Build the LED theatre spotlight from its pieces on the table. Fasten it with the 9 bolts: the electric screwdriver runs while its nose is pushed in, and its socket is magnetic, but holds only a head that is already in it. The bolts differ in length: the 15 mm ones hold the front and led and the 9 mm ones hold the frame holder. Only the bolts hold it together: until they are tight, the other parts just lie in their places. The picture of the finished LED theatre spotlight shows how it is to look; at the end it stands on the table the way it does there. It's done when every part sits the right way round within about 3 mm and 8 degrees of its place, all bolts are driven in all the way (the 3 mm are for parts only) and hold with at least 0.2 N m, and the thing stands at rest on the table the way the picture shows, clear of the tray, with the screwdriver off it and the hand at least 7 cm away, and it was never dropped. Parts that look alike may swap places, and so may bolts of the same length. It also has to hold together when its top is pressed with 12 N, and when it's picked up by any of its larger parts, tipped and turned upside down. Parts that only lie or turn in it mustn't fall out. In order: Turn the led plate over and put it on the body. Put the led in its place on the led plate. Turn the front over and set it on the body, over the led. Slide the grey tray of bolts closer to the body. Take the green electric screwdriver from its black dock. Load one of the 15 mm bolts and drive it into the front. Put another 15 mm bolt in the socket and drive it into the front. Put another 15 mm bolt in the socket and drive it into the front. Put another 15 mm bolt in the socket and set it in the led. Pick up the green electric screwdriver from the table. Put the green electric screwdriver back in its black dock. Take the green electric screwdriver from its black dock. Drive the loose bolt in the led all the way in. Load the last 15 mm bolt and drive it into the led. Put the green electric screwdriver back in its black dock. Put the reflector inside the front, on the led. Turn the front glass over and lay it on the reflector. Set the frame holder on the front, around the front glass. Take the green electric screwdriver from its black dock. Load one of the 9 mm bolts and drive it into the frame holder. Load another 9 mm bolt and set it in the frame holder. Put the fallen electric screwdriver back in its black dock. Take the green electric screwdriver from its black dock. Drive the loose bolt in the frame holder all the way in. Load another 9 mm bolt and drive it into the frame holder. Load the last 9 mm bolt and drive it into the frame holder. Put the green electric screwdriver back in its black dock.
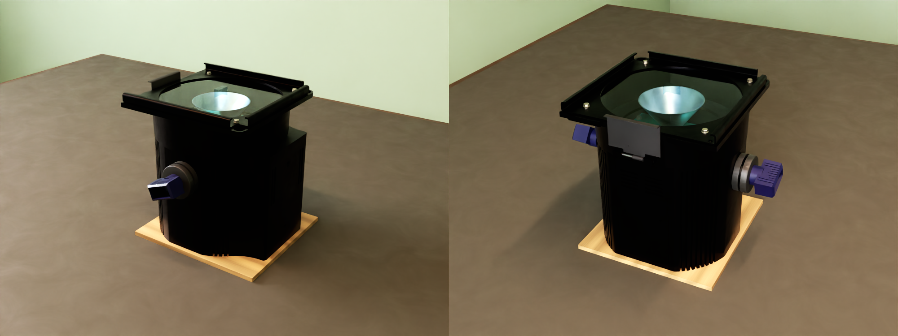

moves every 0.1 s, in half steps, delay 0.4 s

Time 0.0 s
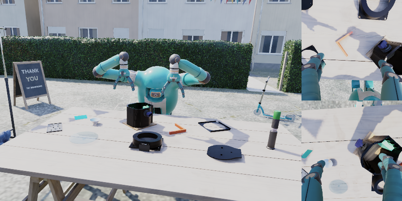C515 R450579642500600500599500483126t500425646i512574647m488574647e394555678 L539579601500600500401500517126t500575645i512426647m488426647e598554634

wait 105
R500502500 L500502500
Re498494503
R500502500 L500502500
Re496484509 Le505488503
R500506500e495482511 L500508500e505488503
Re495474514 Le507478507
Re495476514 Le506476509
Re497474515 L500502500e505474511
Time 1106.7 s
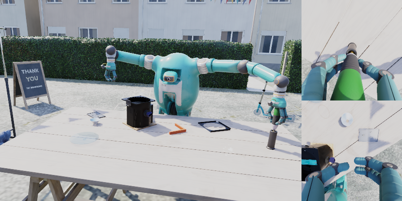C515 R424569653499600500427500568010t500486629i512513631m488513631e418523727 L685602542502600498461502592026t500522644i512479646m488478646e660530613

L500512500
L500506500
hold
L500500500
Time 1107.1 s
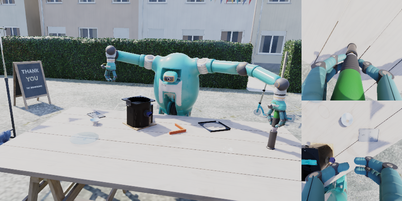C515 R424569653499600500427500568010t500486629i512513631m488513631e418523727 L685606542502600499461502592026t500522644i512479646m488478646e658533612

hold
hold
hold
hold
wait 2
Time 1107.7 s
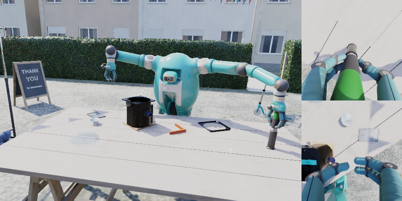C515 R424569653499600500427500568010t500486629i512513631m488513631e418523727 L685607542502600499461502592026t500522644i512479646m488478646e658534611

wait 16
L500502500t500486495i500510497m500512496
Lt500496499i500503499m500504499
Lt500501500i500499500m500499500
Lt500502500i500498500m500498500
Lt500503500i500497500m500497500
Lt500504500i500495500m500496500
Lt500513500i500486500m500487500
Lt500511500i500488500m500490500
L500500500i500492500
Lt500503501m500498501
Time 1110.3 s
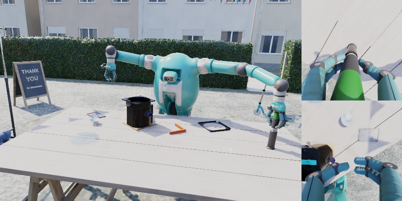C515 R424569653499600500427500568010t500486629i512513631m488513631e418523727 L685607542502600499461502592031t500524645i512477646m488475646e658534612

Lm500499501
hold
hold
hold
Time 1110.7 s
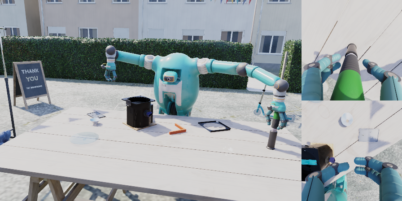C515 R424569653499600500427500568010t500486629i512513631m488513631e418523727 L685607542502600499461502592054t500536645i512465646m488465646e658535612

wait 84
Rt500495505i500505505m500505505
Rt500480515i500521515m500521515
Rt500458518i500543517m500543517
Rt500450511i500551510m500551510
Ri500536502m500536502
Rt500480498
Rt500489497i500510498m500510498
